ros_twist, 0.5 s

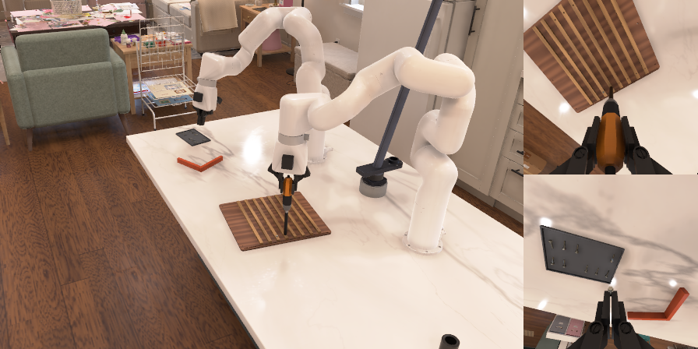R 423 -659 868, 24 9 -97, -44 90 -2, 2. L 443 116 960, 1 0 -100, -78 63 -1, 27. Camera 1141 1253 1740, -41 -77 -49, -89 46 2

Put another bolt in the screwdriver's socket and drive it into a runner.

right_twist: {linear: {x: -0.010, y: 0.049, z: 0.001}, angular: {x: 0.01, y: -0.10, z: 0.53}}
right_gripper: {position: 0.000}
left_twist: {linear: {x: 0.000, y: 0.000, z: 0.000}, angular: {x: 0.00, y: 0.00, z: 0.00}}
left_gripper: {position: 0.001}
